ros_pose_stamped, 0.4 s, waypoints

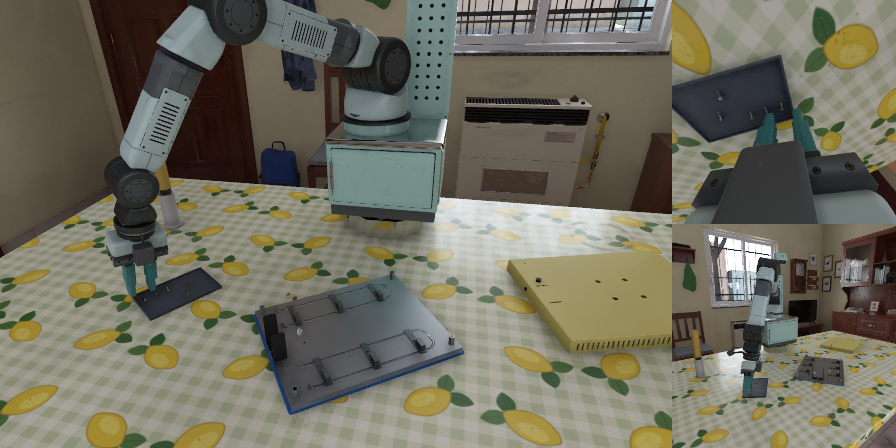R 428 -412 794, 1 -19 -98, 80 -59 12, 26. Camera 1001 154 1282, -85 -25 -46, -26 96 -4
pose: {position: {x: 0.4281, y: -0.4124, z: 0.7938}, orientation: {x: 0.890, y: 0.446, z: -0.039, w: 0.088}}
gripper: {position: 0.0256}

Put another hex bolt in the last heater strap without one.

pose: {position: {x: 0.4264, y: -0.4152, z: 0.7768}, orientation: {x: 0.901, y: 0.423, z: -0.042, w: 0.086}}
gripper: {position: 0.0136}
